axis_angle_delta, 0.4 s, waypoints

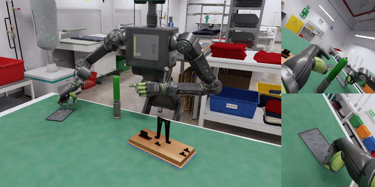R 414 -340 26, 0 1 -100, 64 -77 0, 6, tips 18 32 106, 18 63 108, 6 43 74, -10 40 66, -21 39 60. L 326 41 192, 32 -94 -7, -91 -28 -32, 9, tips 15 -30 124, 15 -64 125, 6 -44 74, -10 -40 66, -21 -39 59. Base. Camera 1270 567 562, -83 -42 -36, -46 89 1

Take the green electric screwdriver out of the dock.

right position: 0.0 -0.1 0.0; rotation: 0.77 -0.64 0.07 0.1; gripper: 0.7; thumb: 0.0 0.0 0.0; index: 0.0 0.0 0.0; middle: 0.0 0.0 0.0; ring: 0.0 0.0 0.0; little: 0.0 0.0 0.0
left position: -1.2 -4.6 -0.8; rotation: -0.66 0.41 0.63 16.8; gripper: 0.9; thumb: 0.0 0.0 0.0; index: 0.0 0.0 0.0; middle: 0.0 0.0 0.0; ring: 0.0 0.0 0.0; little: 0.0 0.0 -0.1
base: 0.0 0.0 0.0
